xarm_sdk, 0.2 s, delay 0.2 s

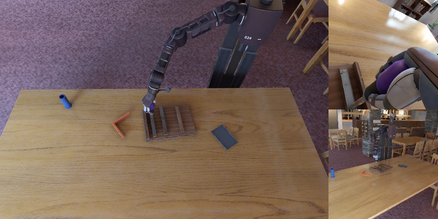R 568 -498 175, 3 9 -100, 90 -43 -1, 22, tips 13 20 104, 20 54 104, 5 56 104, -8 35 48, -18 35 43. Base. Camera 1162 -314 1180, -52 -9 -85, -21 98 2
arm.set_servo_cartesian([567.9, -497.9, 174.6, -179.5, -5.5, 64.3])
arm.set_gripper_position(237)
arm.move_thumb(13.4, 19.8, 104.3)
arm.move_index(19.7, 54.1, 104.0)
arm.move_middle(4.8, 55.7, 104.0)
arm.move_ring(-8.0, 34.9, 47.8)
arm.move_little(-18.0, 35.2, 43.0)
base.move(0.0, 0.0, 0.0)

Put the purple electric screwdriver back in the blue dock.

arm.set_servo_cartesian([567.6, -497.6, 176.6, -179.8, -5.6, 72.1])
arm.set_gripper_position(82)
arm.move_thumb(14.3, 37.7, 99.2)
arm.move_index(18.9, 50.5, 103.1)
arm.move_middle(4.8, 50.7, 102.5)
arm.move_ring(-8.5, 35.5, 47.1)
arm.move_little(-17.6, 34.5, 43.0)
base.move(0.0, -0.1, 0.0)
